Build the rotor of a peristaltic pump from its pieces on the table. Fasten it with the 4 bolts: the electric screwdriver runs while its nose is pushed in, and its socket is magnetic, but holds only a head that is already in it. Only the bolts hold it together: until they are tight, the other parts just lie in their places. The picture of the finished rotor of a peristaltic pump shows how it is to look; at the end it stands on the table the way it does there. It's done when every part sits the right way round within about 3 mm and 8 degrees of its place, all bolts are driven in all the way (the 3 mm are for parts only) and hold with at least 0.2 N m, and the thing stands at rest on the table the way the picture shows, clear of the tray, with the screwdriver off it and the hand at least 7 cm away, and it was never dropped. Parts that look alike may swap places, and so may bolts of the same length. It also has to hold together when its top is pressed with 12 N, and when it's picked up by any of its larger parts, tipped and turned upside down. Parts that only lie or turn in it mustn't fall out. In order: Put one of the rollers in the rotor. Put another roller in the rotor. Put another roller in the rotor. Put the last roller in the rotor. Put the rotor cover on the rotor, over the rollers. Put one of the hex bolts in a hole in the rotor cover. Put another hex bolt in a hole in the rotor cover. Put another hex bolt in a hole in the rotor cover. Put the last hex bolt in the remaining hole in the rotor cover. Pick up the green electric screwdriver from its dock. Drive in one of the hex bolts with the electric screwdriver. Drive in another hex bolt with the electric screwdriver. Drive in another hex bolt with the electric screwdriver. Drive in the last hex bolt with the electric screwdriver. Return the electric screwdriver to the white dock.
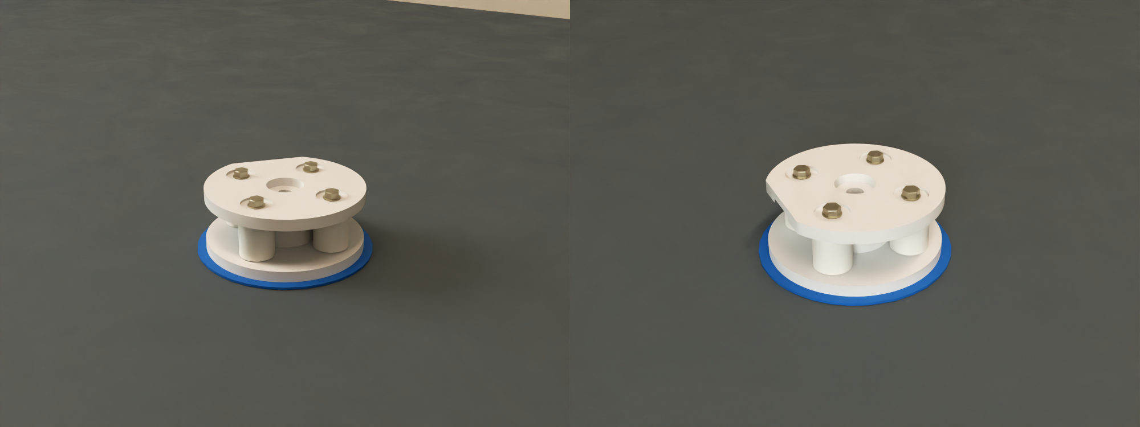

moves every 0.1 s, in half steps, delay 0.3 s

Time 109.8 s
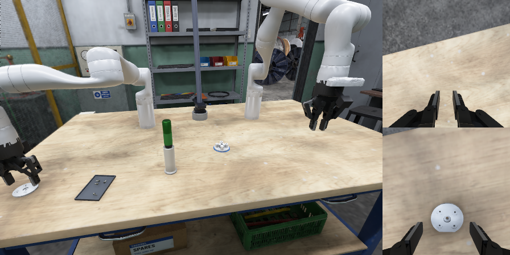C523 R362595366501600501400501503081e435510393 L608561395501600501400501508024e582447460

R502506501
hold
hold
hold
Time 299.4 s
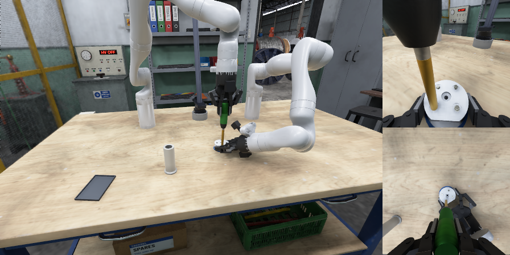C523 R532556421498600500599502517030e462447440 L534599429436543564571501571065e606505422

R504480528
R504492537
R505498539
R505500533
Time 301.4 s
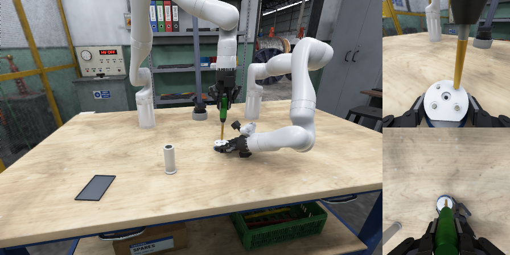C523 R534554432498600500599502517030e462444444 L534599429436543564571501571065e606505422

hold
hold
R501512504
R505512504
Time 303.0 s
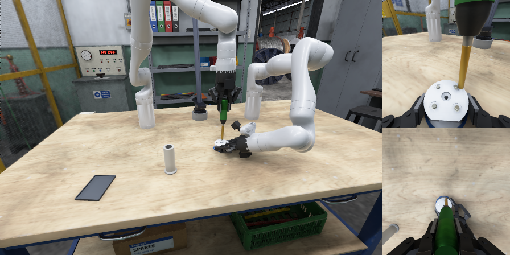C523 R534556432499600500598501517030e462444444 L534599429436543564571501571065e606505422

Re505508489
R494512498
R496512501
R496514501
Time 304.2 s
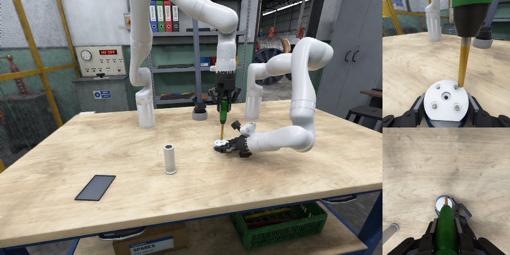C523 R534556432499600499599501517030e462444443 L534599429436543564571501571065e606505422

hold
hold
R494514500
R496514501
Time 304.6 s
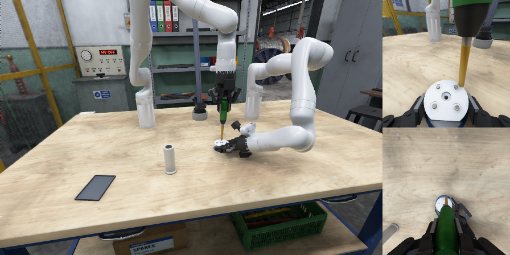C523 R534556432499600500599501517030e462444443 L534599429436543564571501570065e606505422

hold
hold
hold
hold
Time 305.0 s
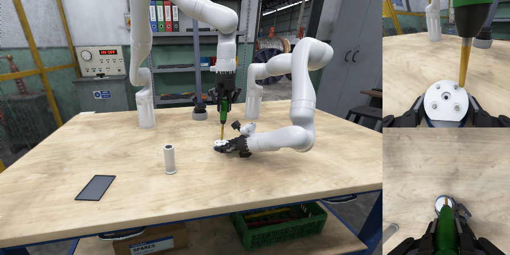C523 R534556432499600500599501517030e462444443 L534599429436543564571501570065e606505422

hold
hold
hold
R499502498
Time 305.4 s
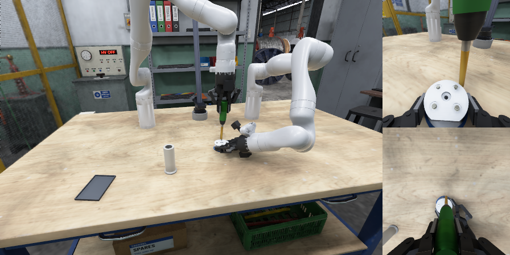C523 R533558432498600501599501517030e462445442 L534599429436543564571501570065e606505422

R499508498
R499512498
R501514498
R501512498
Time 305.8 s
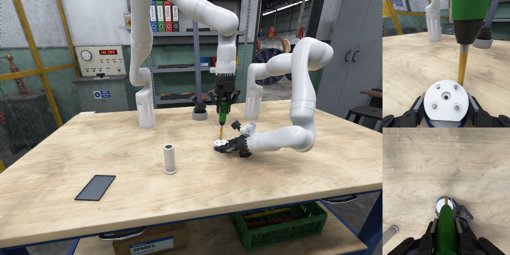C523 R533558432498600500599502517030e463445442 L534599429436543564571501570065e606505422

R501512498
R499512498
R499514496
R499516496
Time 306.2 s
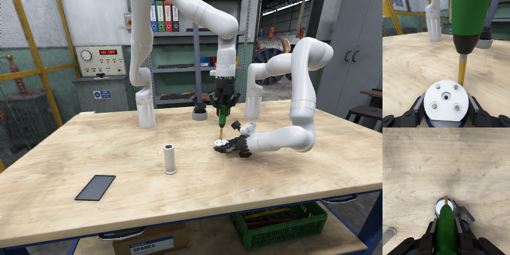C523 R533561432498600501599502517030e464446441 L534599429436543564571501570065e606505422

hold
R497512497
hold
R492512498
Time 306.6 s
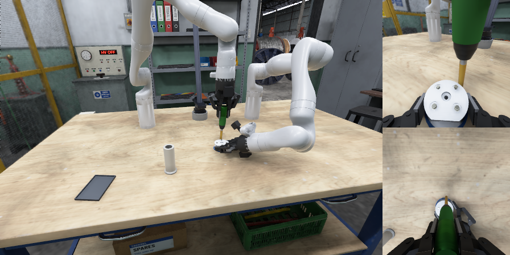C523 R534563432498600501598502517030e464447440 L534599429436543564571501570065e606505422

hold
hold
hold
hold
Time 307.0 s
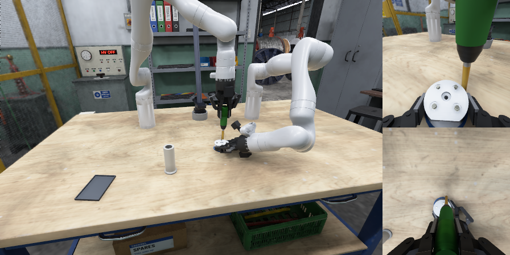C523 R534563432501600501599499517030e463446441 L534599429436543564571501570065e606505422

R490516499
hold
R488516498
R488518498
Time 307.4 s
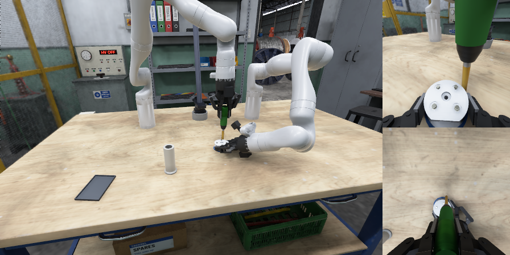C523 R534563432501600501599499517030e463447440 L534599429436543564571501570065e606505422

hold
hold
hold
hold
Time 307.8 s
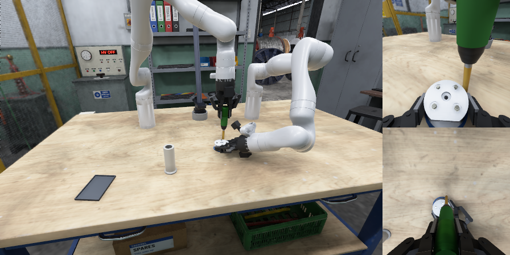C523 R535563432502600500599498517030e463446440 L534599429436543564571501570065e606505422

hold
hold
hold
hold
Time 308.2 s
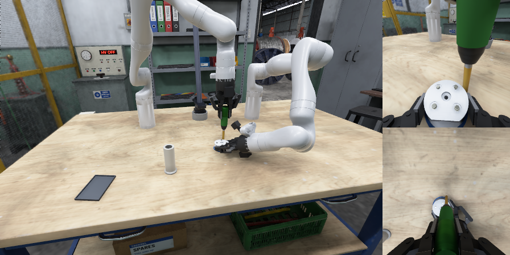C523 R535563432502600500599498517030e463446441 L534599429436543564571501570065e606505422

hold
hold
hold
hold
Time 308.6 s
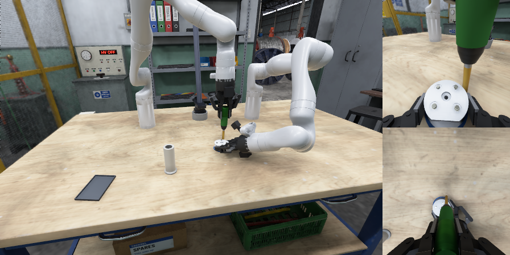C523 R535563432502600501599498517030e463446440 L534599429436543564571501571065e606505422

hold
hold
hold
Re514512489
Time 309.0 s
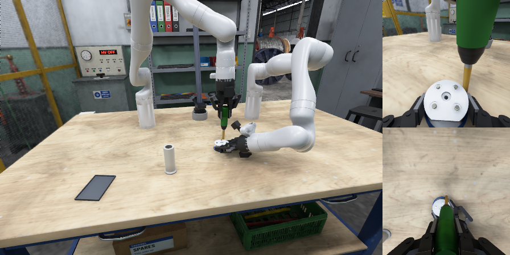C523 R535563432502600500599498517030e463446441 L534599429436543564571501571065e606505422

hold
R486518498
R489518497
R490516497
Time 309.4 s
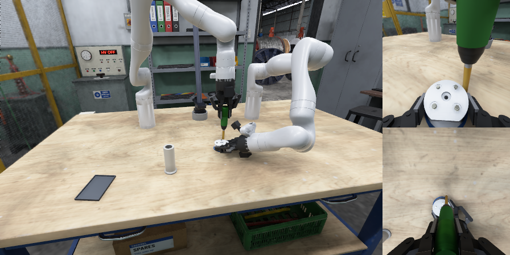C523 R535563432502600500599498517030e463447440 L534599429436543564571501570065e606505422

R492516500
R491516503
R490516505
R488516505
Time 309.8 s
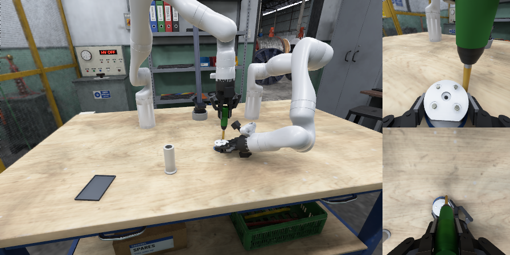C523 R535563431502600501599498517030e463448439 L534599429436543564571501571065e606505422

R486514506
R486514506
R486514504
R485514502
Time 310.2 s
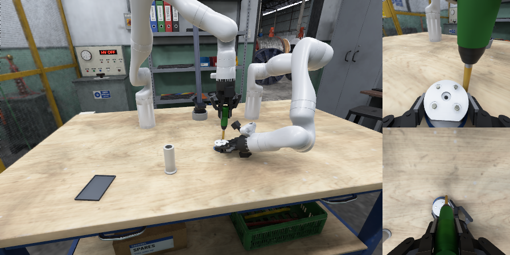C523 R535563432501600500599499517030e463447439 L534599429436543564571501571065e606505422

R486514498
R489514497
R491514495
R493514496
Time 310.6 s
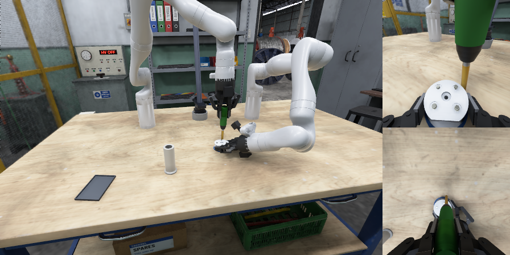C523 R534563432501600500599499517030e463447440 L534599429436543564571501571065e606505422

R494514494
R493514496
R492516500
R491514502
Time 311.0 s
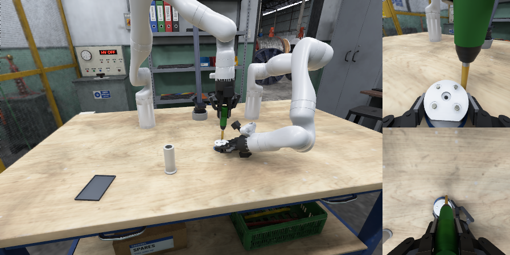C523 R534563432501600500599499517030e463447439 L534599429436543564571501571065e606505422

R489514503
R489514503
R487516500
hold
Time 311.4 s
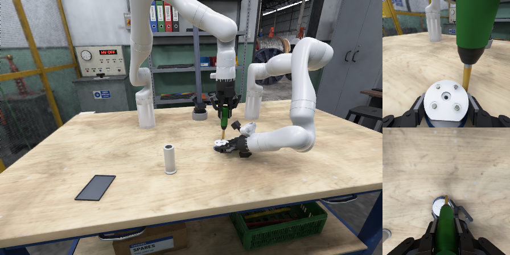C523 R535563432501600501599499517030e463447439 L534599429436543564571501571065e606505422

hold
hold
hold
hold
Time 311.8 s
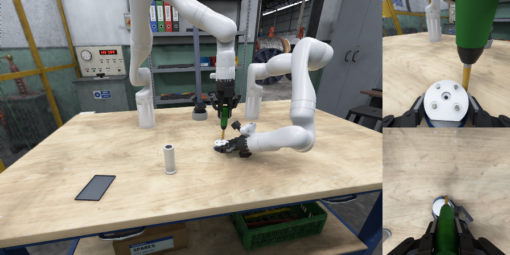C523 R535563432502600500599498517030e463447439 L534599429436543564571501571065e606505422

hold
R487516500
R487518500
hold
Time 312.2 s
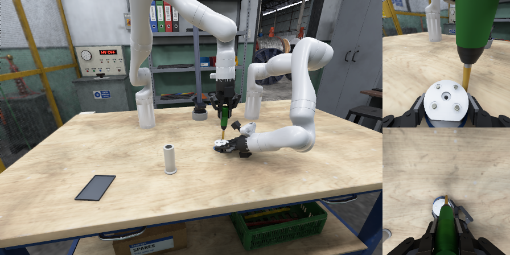C523 R535563432501600500599499517030e463447439 L534599429436543564571501571065e606505422

R487520502
R487520502
hold
hold
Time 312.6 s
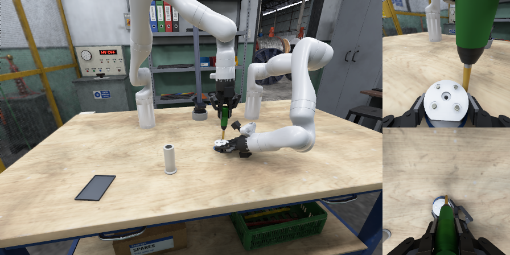C523 R535563432502600500599498517030e463447439 L534599429436543564571501571065e606505422

hold
hold
hold
hold
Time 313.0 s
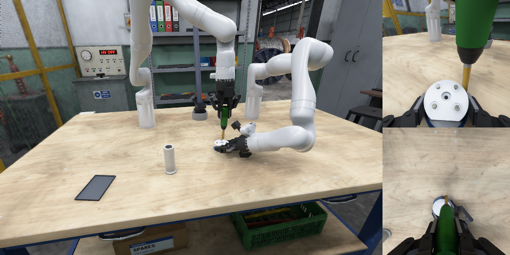C523 R535563432502600500599498517030e463447439 L534599429436543564571501570065e606505422

hold
hold
hold
hold
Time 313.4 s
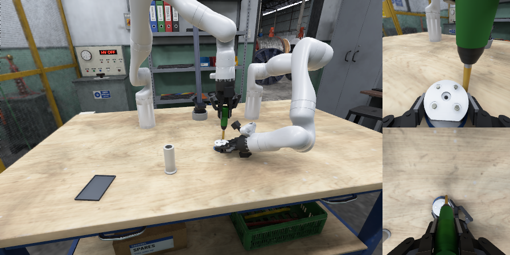C523 R535563431502600500599498517030e462447439 L534599429436543564571501570065e606505422

hold
hold
hold
hold
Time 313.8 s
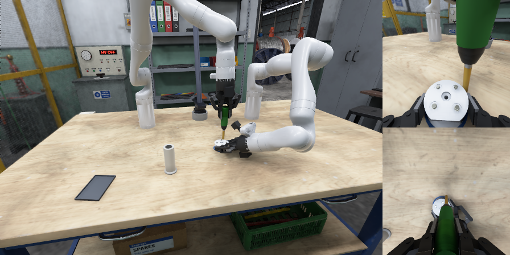C523 R535563432502600499599498517030e463447440 L534599429436543564571501570065e606505422

hold
hold
hold
hold
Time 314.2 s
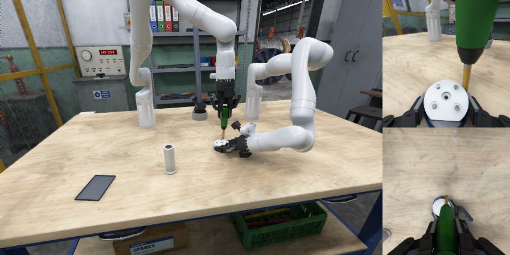C523 R535563432502600500599498517030e463447439 L534599429436543564571501571065e606505422

hold
hold
hold
hold
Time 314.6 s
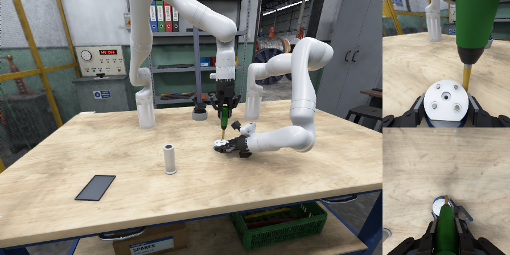C523 R535563432502600500599498517030e463447439 L534599429436543564571501571065e606505422

hold
hold
hold
hold
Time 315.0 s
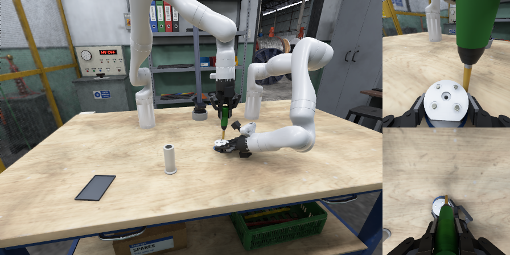C523 R535563432502600499599498517030e463447440 L534599429436543564571501571065e606505422

hold
hold
hold
hold
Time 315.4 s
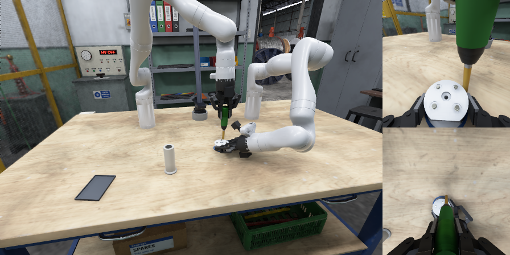C523 R535563432502600500599498517030e463447440 L534599429436543564571501571065e606505422

hold
hold
hold
hold
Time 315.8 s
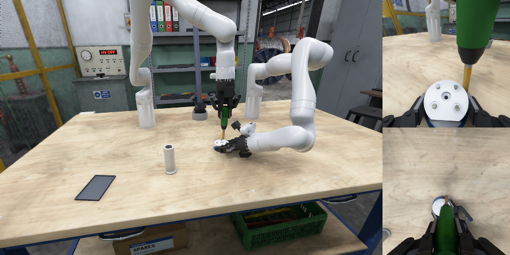C523 R535563432502600500599498517030e463447439 L534599429436543564571501571065e606505422

hold
hold
hold
hold
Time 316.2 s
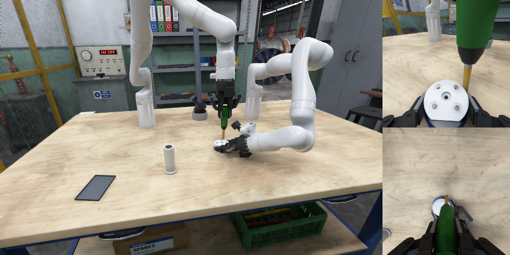C523 R535563432502600500599498517030e463447439 L534599429436543564571501571065e606505422

hold
hold
hold
hold
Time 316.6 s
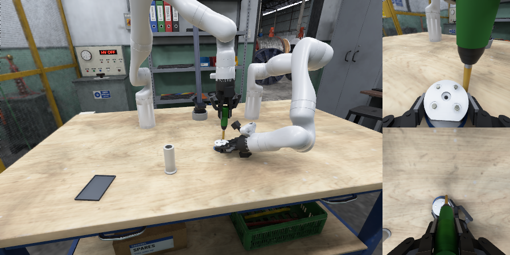C523 R535563432502600500599498517030e463447440 L534599429436543564571501571065e606505422

hold
hold
hold
hold
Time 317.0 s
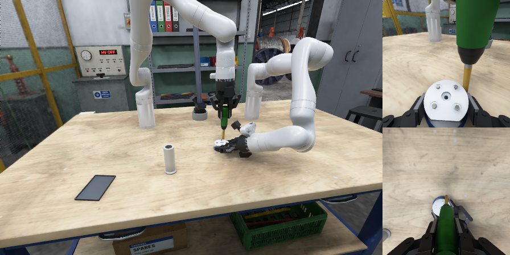C523 R535563431502600500599498517030e463447439 L534599428436543564571501571065e606505422

R487518502
hold
hold
R489516503
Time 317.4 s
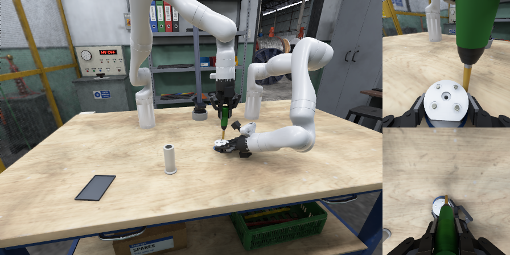C523 R535563432502600500599498517030e463447440 L534599428436543564571501571065e606505422

hold
hold
hold
R489518503
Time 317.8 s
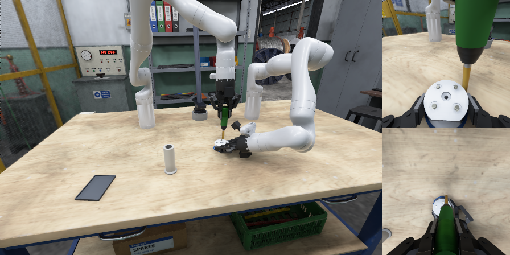C523 R535563432501600500599499517030e463447439 L534599428436543564571501571065e606505422

hold
hold
hold
hold
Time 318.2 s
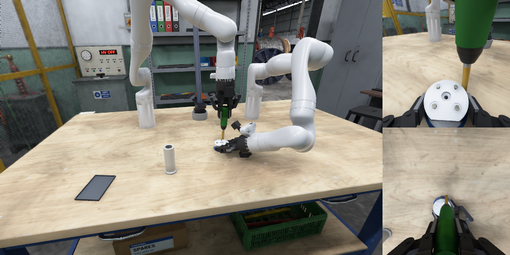C523 R535563432501600500599499517030e463447439 L534599428436543564571501571065e606505422

R487516502
hold
hold
hold
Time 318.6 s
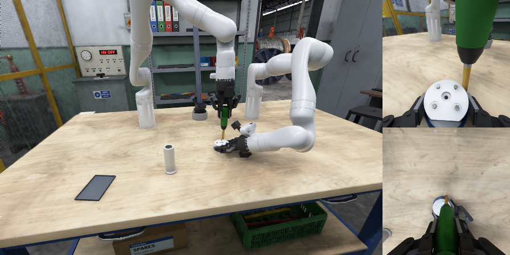C523 R535563432502600500599499517030e463447440 L534599428436543564571501571065e606505422

hold
hold
hold
hold
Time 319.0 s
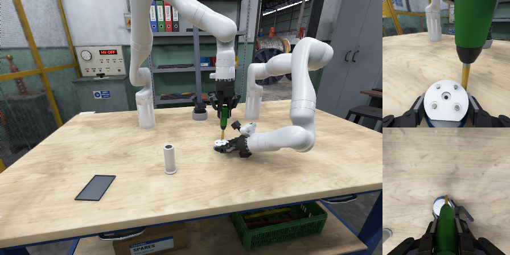C523 R534563432501600500599499517030e463447440 L534599428436543564571501571065e606505422

hold
hold
R489516501
R492516500
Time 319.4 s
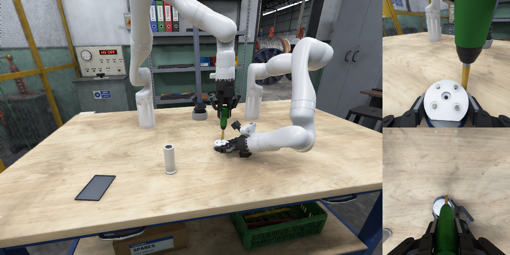C523 R534563432501600500599499517030e463447439 L534599428436543564571501571065e606505422

R494514500
hold
R493514502
R492512506
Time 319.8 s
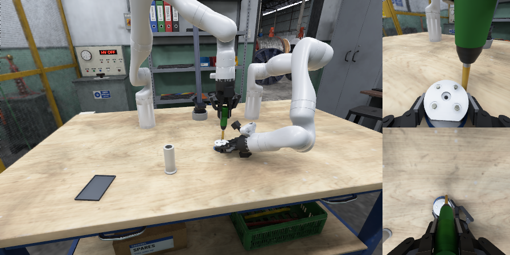C523 R535563432501600500599499517030e463447439 L534599428436543564571501571065e606505422

R490512505
R489514509
R488514507
R486512504
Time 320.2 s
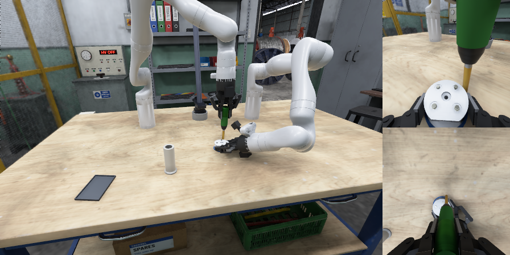C523 R535563431501600500599499517030e463447439 L534599428436543564571501571065e606505422

R485512500
R488512498
R490512499
R492512498
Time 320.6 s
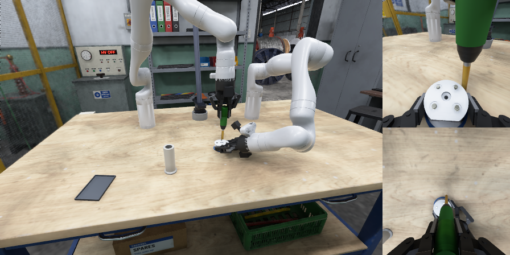C523 R534563432501600500599499517030e463447440 L534599428436543564571501571065e606505422

R493512496
R495512496
R494514498
R495514503
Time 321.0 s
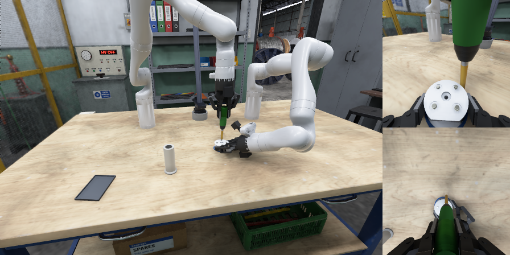C523 R534563432500600500599500517030e463447439 L534599428436543564571501571065e606505422

R494512505
R491512503
hold
R489514503
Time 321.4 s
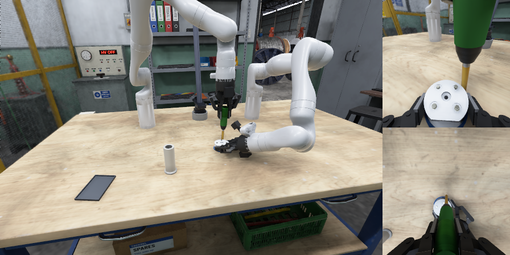C523 R535563431501600501599499517030e463447439 L534599428436543564571501571065e606505422

hold
hold
hold
hold
